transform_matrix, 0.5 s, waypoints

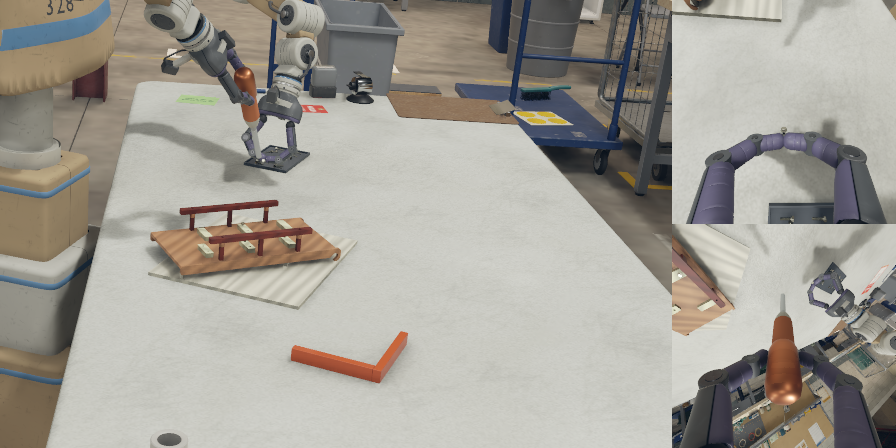R 430 -14 258, 36 65 -66, -41 75 51, 29, tips 0 -24 145, 0 22 145. L 400 231 44, -7 -48 -87, -100 1 8, 0, tips 0 7 129, 0 -6 129. Base. Camera 999 -1784 739, -20 91 -36, 96 25 9
right matrix: -0.835 -0.414 0.362 0.430 -0.089 0.751 0.654 -0.014 -0.543 0.514 -0.664 0.258; gripper: 0.029; thumb: 0.000 -0.024 0.145; index: 0.000 0.022 0.145
left matrix: 0.027 -0.997 -0.073 0.400 -0.878 0.011 -0.479 0.231 0.479 0.077 -0.875 0.044; gripper: 0.000; thumb: 0.000 0.007 0.129; index: 0.000 -0.006 0.129
base: 0.000 0.000 0.000

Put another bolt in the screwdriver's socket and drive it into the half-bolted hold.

right matrix: -0.812 -0.461 0.358 0.426 -0.046 0.662 0.748 0.021 -0.582 0.591 -0.559 0.226; gripper: 0.014; thumb: 0.000 0.000 0.135; index: 0.000 -0.011 0.130
left matrix: 0.263 -0.965 -0.004 0.421 -0.632 -0.170 -0.756 0.164 0.728 0.202 -0.655 0.049; thumb: 0.000 0.004 0.128; index: 0.000 0.002 0.124
